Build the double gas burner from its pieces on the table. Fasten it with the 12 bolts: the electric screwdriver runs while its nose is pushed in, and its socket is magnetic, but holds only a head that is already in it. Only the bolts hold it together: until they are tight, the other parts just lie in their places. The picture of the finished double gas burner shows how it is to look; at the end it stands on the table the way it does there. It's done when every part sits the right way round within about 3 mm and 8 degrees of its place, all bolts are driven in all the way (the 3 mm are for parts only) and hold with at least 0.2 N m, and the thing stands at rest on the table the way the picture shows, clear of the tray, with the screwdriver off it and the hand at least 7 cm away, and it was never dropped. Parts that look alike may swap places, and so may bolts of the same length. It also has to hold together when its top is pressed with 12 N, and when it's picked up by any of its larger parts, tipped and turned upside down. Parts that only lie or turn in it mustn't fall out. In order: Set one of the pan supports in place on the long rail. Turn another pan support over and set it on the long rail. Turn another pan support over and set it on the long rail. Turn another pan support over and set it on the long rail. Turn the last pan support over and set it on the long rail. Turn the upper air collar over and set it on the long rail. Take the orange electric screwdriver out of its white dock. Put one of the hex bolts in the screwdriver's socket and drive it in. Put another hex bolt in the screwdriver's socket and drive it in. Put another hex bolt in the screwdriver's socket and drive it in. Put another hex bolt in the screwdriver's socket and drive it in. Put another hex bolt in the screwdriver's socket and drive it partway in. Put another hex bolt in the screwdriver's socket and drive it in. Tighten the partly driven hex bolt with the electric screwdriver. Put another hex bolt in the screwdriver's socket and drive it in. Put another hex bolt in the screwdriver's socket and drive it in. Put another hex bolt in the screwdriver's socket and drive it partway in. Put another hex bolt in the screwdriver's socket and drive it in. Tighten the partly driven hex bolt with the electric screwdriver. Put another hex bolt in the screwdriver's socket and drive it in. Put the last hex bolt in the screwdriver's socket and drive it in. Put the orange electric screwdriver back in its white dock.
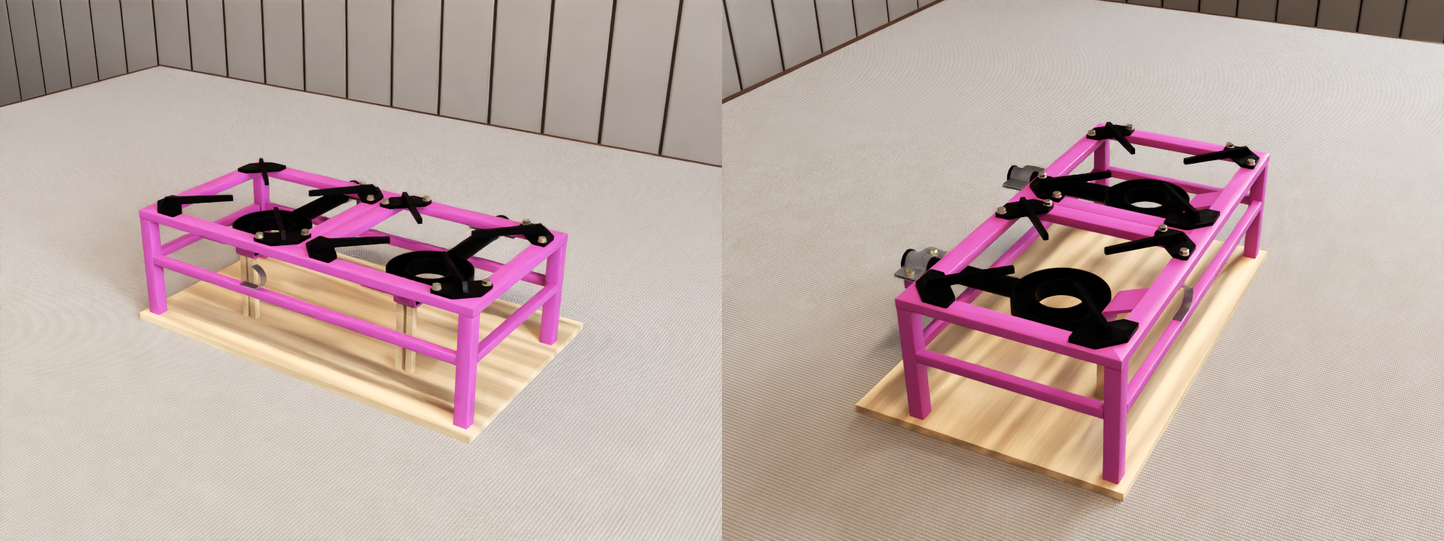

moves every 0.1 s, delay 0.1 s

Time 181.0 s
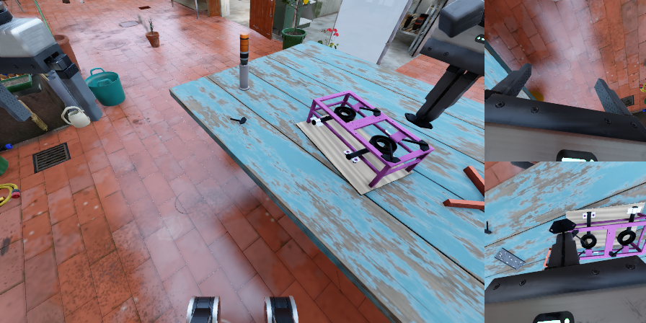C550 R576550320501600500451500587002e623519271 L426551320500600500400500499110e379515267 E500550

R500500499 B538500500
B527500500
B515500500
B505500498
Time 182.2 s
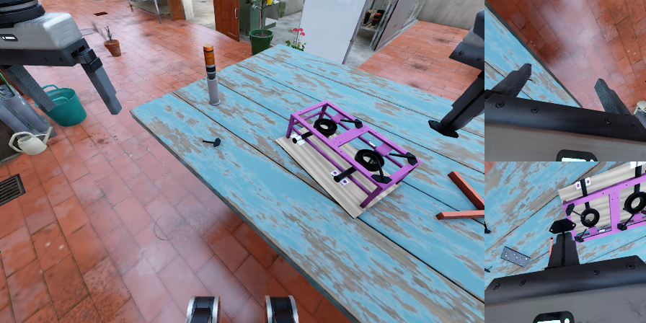C550 R585549307501600500461500592002e627520254 L436550322501600500401501510110e385511273 E500550

R509500490500503500500 L511500507501503500500 B523498424
R508500493500502500500 L510500507500502500500 B524498421
R506500495499502500500 L507500505500502500500 B524498420
R503500496 L504500502 B524499419
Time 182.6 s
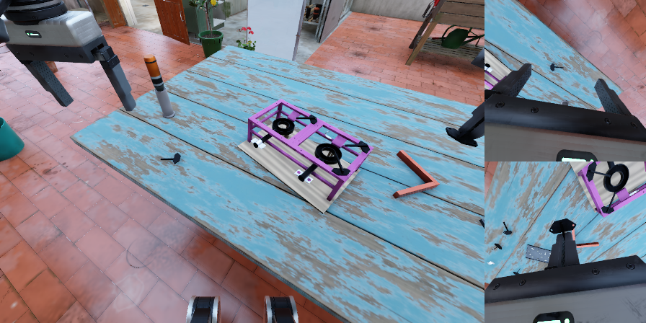C550 R589549303501600500467500594002e628521249 L441549328501600500401501516110e388509281 E500550

R502500497 L502500501 B524499420
R500500499 B523498423
R499500502 L498500499 B522498427
R497500504500499500500 L496500497500499500500 B521498431
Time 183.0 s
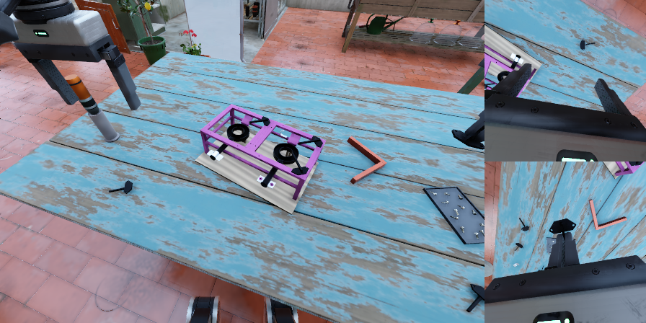C550 R589554302501600500467500595002e627526248 L441554329501600500401501517110e388514281 E500550

R495500505500498500500 L493500495500498500500 B519499438
R493500507500497500500 L491500494500497500500 B516499446
R490500509500497500500 L489500492500497500500 B513500454
R489499510501496500500 L487500491500497500500 B511500463
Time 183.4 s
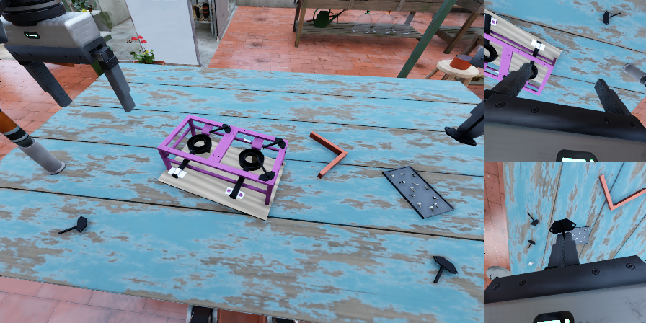C549 R589552306501600500463501593002e630523253 L440552326501600500401501513110e389512277 E500550

R488500512501496500500 L485500491500496500500 B508500474
R486500513500496500500 L485499489500495500500 B505500485
R485500513500495500500 L485499488500495500500
R486499511500495500500 L485500489500496500500
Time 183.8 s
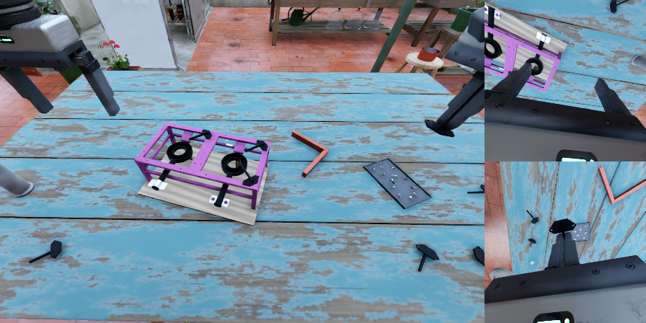C550 R581549311501600500457500590002e625519260 L431549320500600500400500506110e382511269 E500550

R489499508500497500500 L488500491500497500500
R494500505 L494500495500498500500
L498500498
R499500501500499500500 L499500499
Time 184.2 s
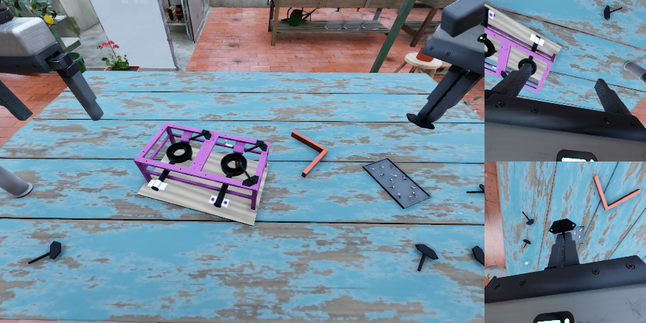C550 R576549315501600500452500588002e623517265 L426549316501600500400501500110e379513264 E500550

hold
hold
hold
hold
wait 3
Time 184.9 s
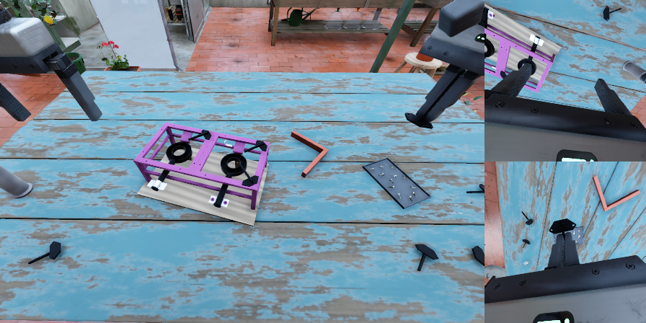C550 R576549315501600500451500587002e622517266 L426549316500600500400500500110e379513264 E500550

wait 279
R497501500 L499502499500498500460
R492503501 L497505496500494500460
R484506501 L493511492500489500460
R474509502 L488518488500482500460
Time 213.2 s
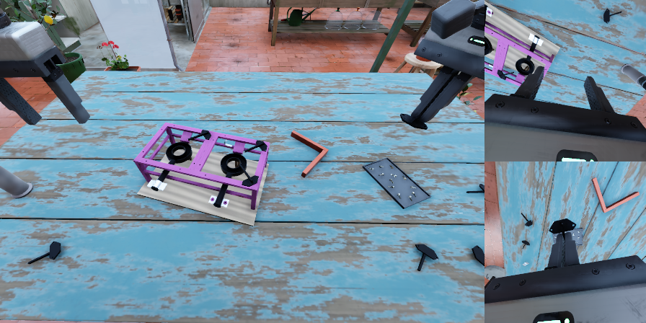C550 R573550316501600500451500587002e622517267 L425551315500600500400500494056e378514263 E500550

R464513503 L484524484500475500468
R456516503 L480530480500469500500
R452517503 L478534477500465500500
R451518504 L478535476500464500500
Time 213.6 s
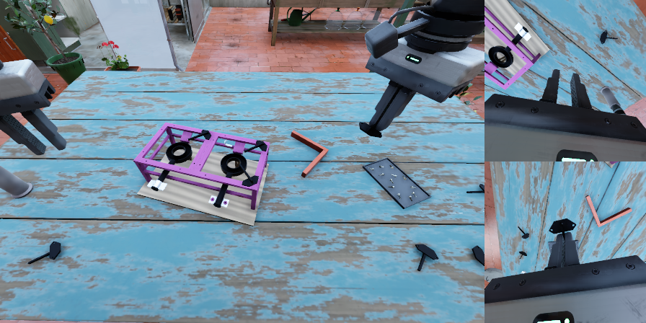C550 R557556317501600500451501587002e616517276 L417562307500600500410500456021e374520253 E500550

R452518505e472498530 L478535476500464500500
R452518505 L479534477500465500500
R452517504 L479534477500465500500
R451518503 L478535476500464500500
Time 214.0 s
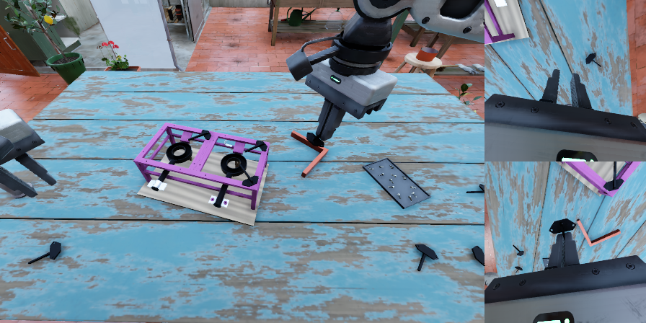C550 R536563319501600500451500587002e604517289 L408577297500600501445501417021e371527237 E500550

R450517503 L477536476500464500500e502512463
R450517503e458503522 L477535476500464500500
R450516503 L477533476500464500500e506509466
R450516503 L478532476500465500500
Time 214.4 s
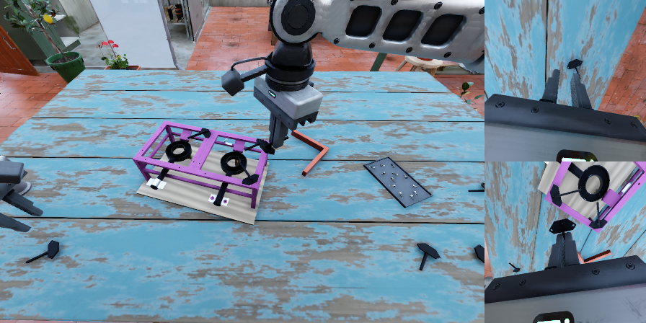C550 R514567319501600500451501587002e585515299 L397589285500600501496501400021e370528220 E500550

R450518503 L479532478500467500500
R451517504 L481528481500471500500e507503479
R454517504501499501500 L485522485500477500500
R460518504 L489515490500484501500
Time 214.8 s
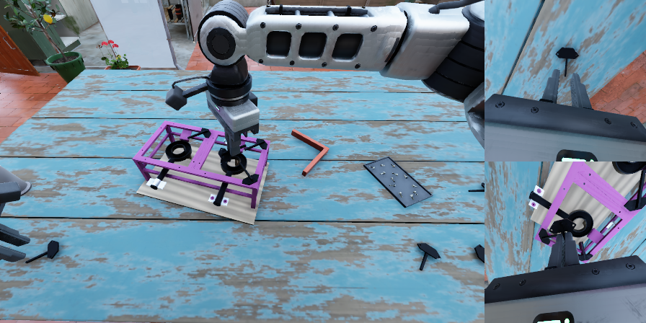C550 R492574320501600500451500587002e565518305 L389601276501600500541500409021e373530208 E500550

R469518503 L494510494500491501500
R480516502 L498504497500496500500
R489512501
R496508500
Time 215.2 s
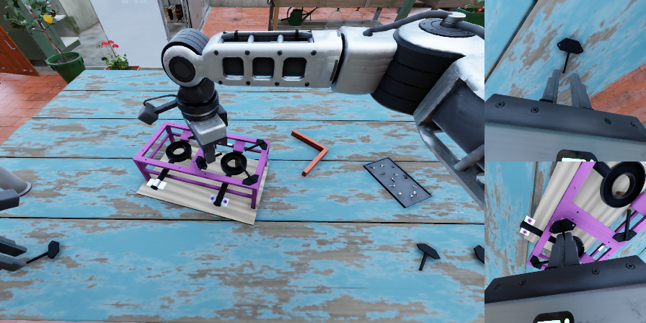C550 R480582321501600501450500587002e552523306 L386605274500600501552500415021e374530205 E500550

R499505500
hold
hold
hold
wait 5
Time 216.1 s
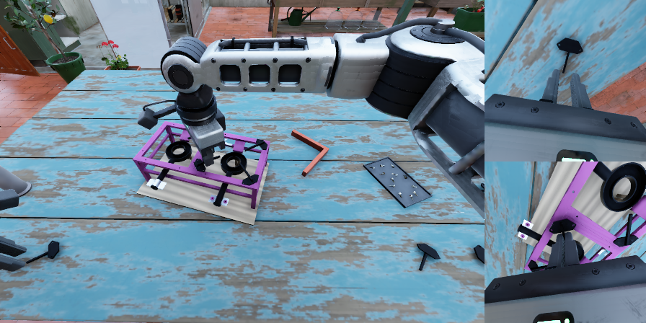C550 R480584321500600501450499587002e551524306 L386605274500600500552500414021e374530205 E500550

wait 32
R500501499
R501504499500501500500
R502507499500502500500
R502507499
R501505500
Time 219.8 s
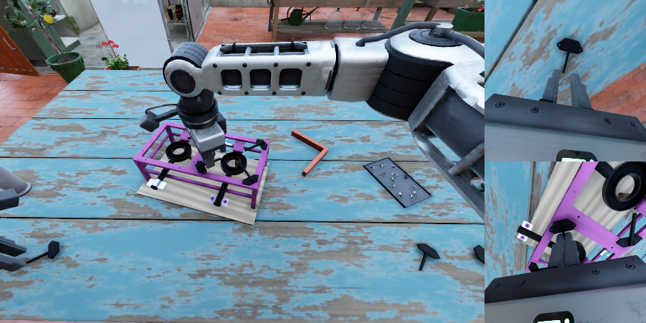C550 R480586321500600501452499588002e551525306 L386605274500600500552500414021e374530205 E500550

R500503500
hold
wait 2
Re500511500
Le500500500
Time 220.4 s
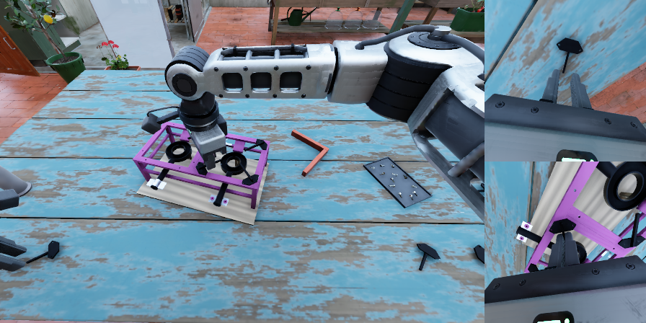C550 R480586321500600501452499588002e551526306 L386605274500600500552500414021e374530205 E500550

hold
hold
hold
hold
hold
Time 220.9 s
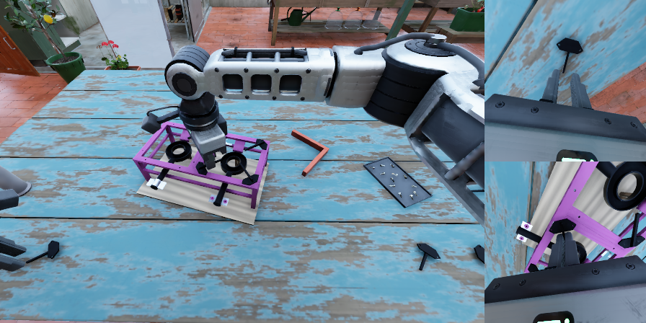C550 R480586321500600501452499588002e551528306 L386605274500600500552500414021e374530205 E500550

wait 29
R500501500499500500515
R500501500499500500512
hold
hold
hold
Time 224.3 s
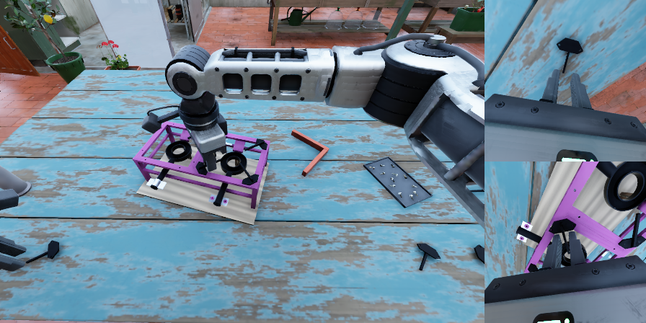C550 R480586321500600500452500588014e551528306 L386605274500600500552500414021e374530205 E500550

hold
hold
hold
hold
